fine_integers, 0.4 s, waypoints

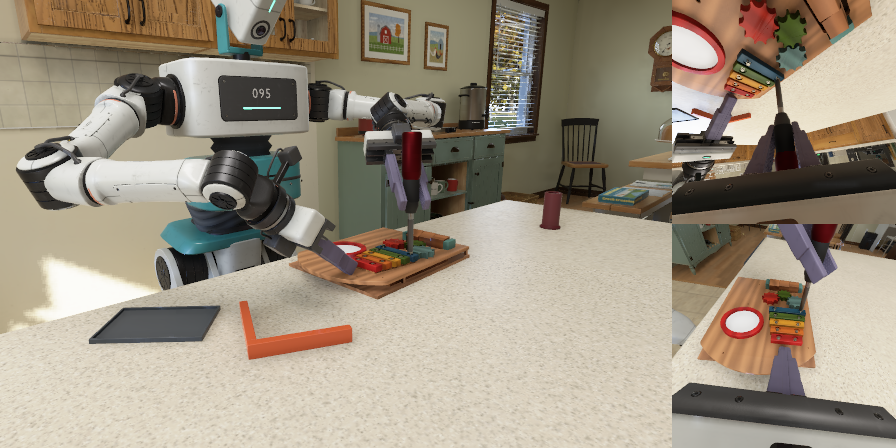R 526 -87 40, 2 77 -64, 100 -2 0, 0. L 570 28 140, 66 -48 -58, 59 81 0, 29. Base. Camera 1026 -543 283, -73 63 -25, 66 75 -2
52592,-8682,4044,-17144,-16884,-8102,0,57044,2811,14015,6861,21035,-3490,2929,0,0,0

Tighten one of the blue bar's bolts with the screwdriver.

52577,-8708,3750,-17181,-16903,-8039,99,57029,2792,13420,6839,21089,-3519,0,3,0,-2
